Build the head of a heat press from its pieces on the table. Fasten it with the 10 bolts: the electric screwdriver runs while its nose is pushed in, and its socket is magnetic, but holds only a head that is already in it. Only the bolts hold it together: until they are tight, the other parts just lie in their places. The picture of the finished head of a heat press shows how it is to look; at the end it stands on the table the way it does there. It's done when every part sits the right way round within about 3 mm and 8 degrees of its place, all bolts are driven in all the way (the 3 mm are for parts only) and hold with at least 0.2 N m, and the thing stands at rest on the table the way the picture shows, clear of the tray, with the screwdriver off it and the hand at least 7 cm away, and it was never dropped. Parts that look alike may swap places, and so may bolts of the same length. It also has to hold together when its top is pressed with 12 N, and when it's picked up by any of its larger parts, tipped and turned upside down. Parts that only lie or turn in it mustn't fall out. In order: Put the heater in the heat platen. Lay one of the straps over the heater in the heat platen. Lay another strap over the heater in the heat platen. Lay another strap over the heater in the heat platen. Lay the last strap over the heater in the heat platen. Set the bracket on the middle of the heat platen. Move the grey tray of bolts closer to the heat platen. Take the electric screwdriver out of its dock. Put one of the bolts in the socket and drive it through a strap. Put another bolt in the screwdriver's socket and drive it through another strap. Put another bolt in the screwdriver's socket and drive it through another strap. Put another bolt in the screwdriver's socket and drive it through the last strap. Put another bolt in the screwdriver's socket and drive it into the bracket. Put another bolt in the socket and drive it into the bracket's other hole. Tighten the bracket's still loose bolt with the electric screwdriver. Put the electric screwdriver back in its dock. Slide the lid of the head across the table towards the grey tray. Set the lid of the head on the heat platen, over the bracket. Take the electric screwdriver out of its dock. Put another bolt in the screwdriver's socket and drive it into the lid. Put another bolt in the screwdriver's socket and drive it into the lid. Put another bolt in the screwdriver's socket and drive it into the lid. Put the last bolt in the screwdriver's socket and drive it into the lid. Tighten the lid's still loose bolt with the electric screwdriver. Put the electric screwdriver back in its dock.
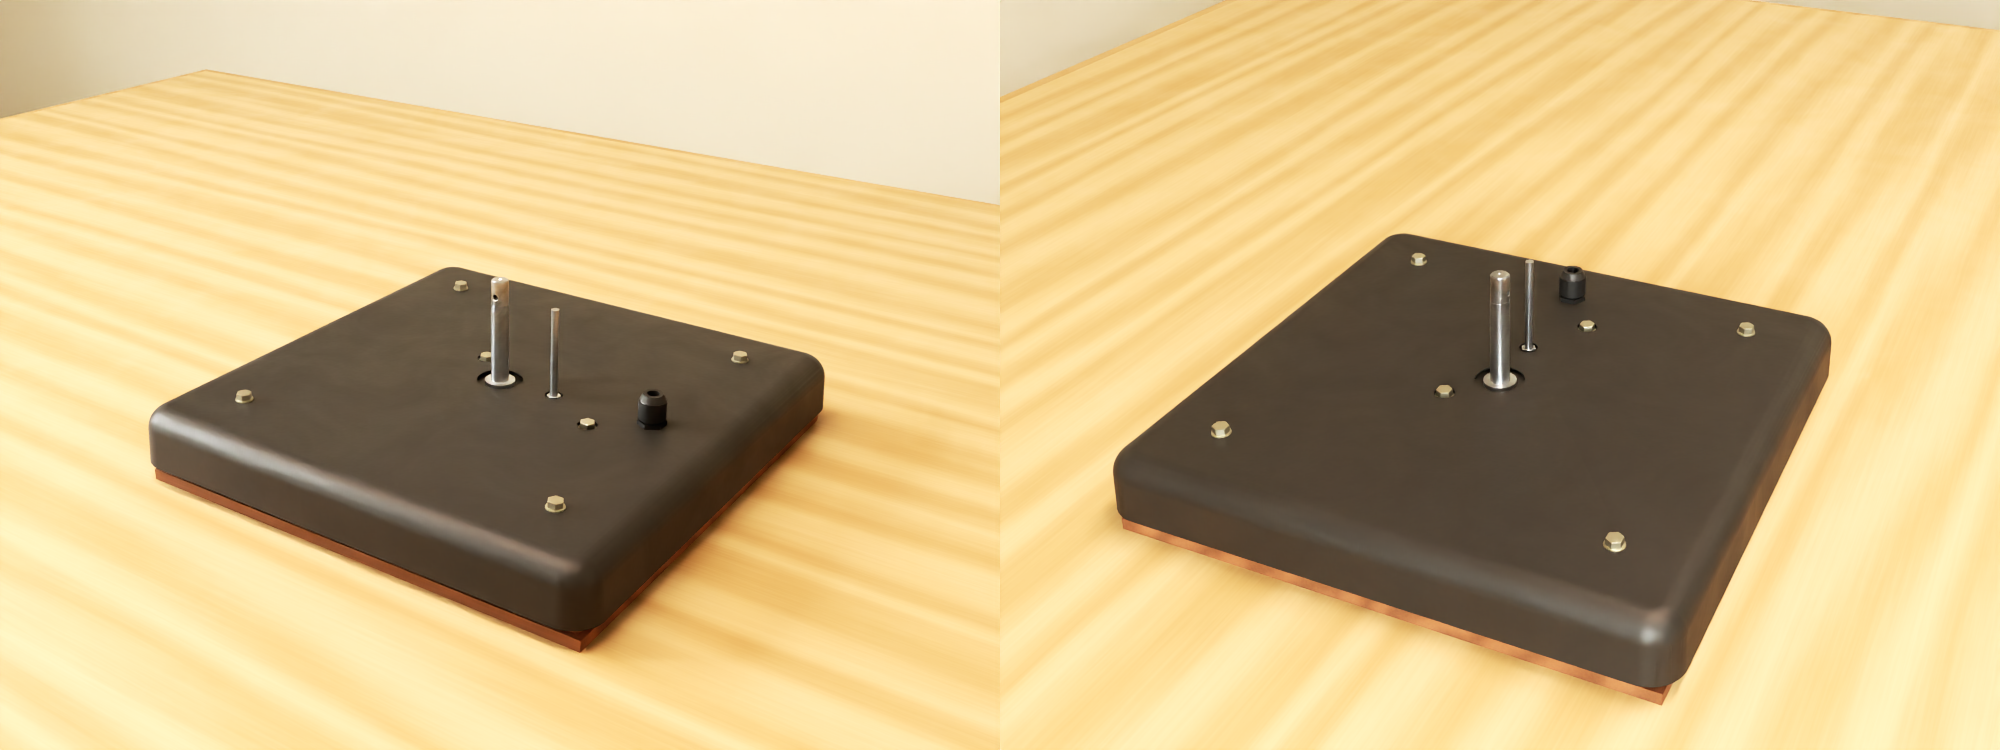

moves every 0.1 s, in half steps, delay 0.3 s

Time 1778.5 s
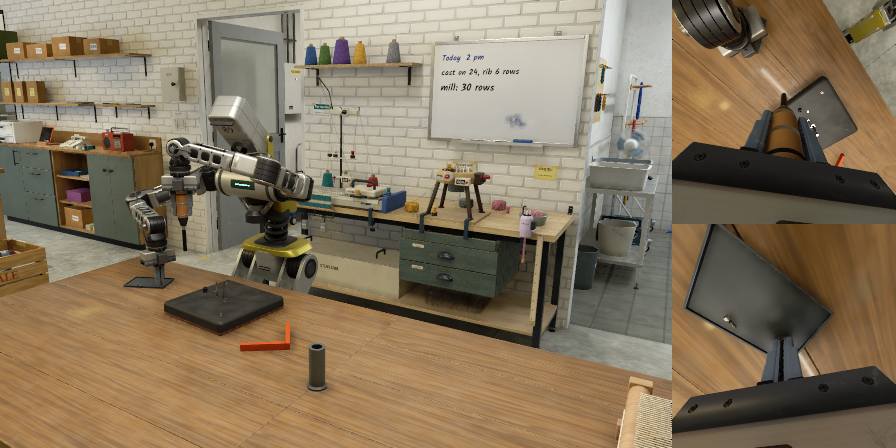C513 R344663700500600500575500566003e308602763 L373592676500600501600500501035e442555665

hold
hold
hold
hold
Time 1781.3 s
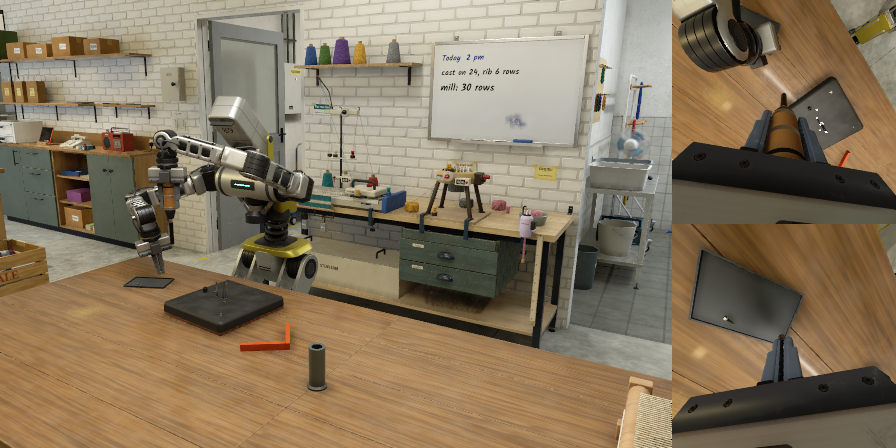C513 R347651699515598514587480545003e310599758 L366587675499600500600501501035e435552670

R515496493517526485500
R515496493519526484500e508500485
R512494492519526484500
R509494491517528485500
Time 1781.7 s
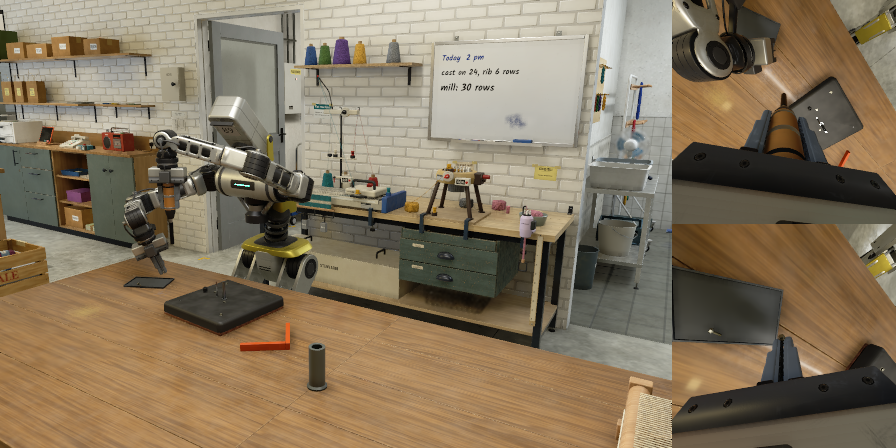C513 R350650697531593522591464522003e312601755 L366587675499600500600501501035e435552670

R512494492517528485500
R512496492517526483500
R513494490517526483500
R513494490517526485500
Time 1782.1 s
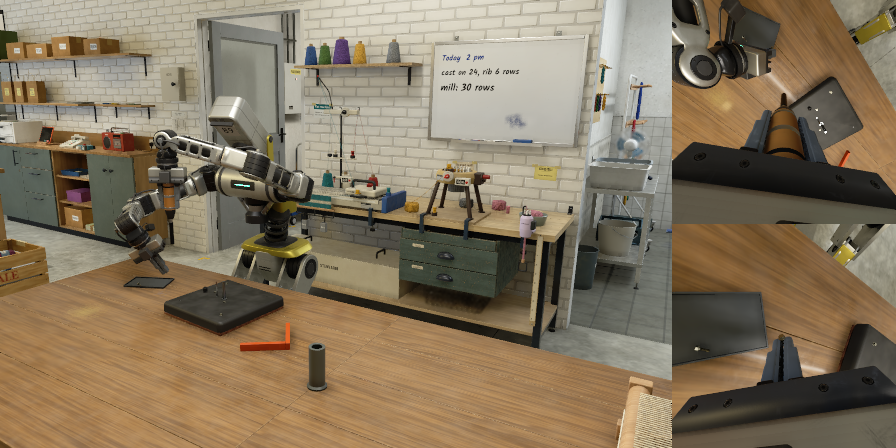C513 R352649695545585526589454500003e314601752 L366587675499600500600501501035e435552670

R511494490517526485500
R511494490517528485500
R511494490517528485500
R510492489517526483500
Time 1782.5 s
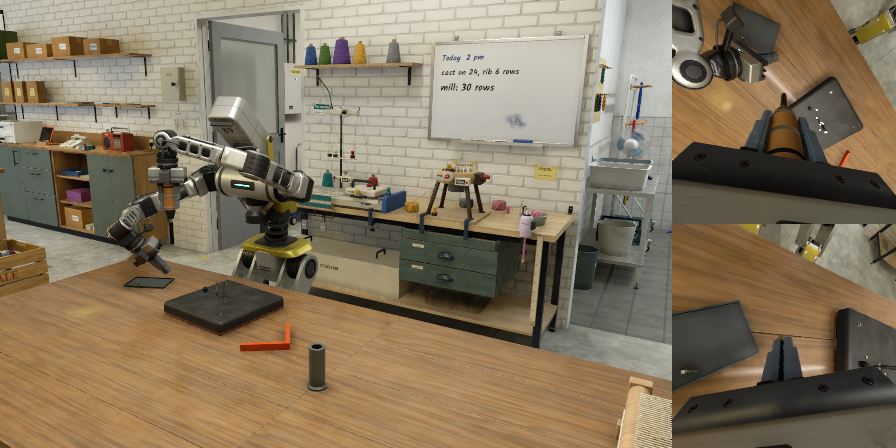C513 R355647693562574526578444473003e315604751 L366587675499600500600501501035e435552670

R510492489517526483500
R510494489517528485500
R510494489517528485500
R510494489519526484500
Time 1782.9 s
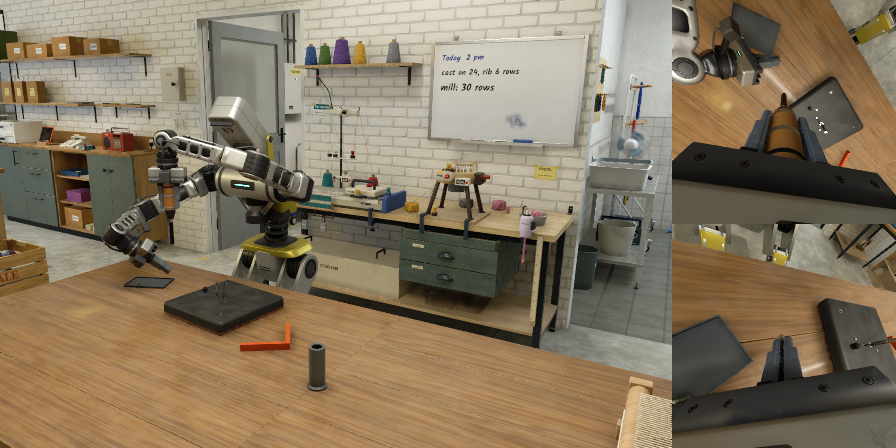C513 R357646691575562521563441450003e316607751 L366587675499600500600501501035e435552670

R509492487518526483500
R509492487517526483500
R509494487517528485500
R509494487517528485500
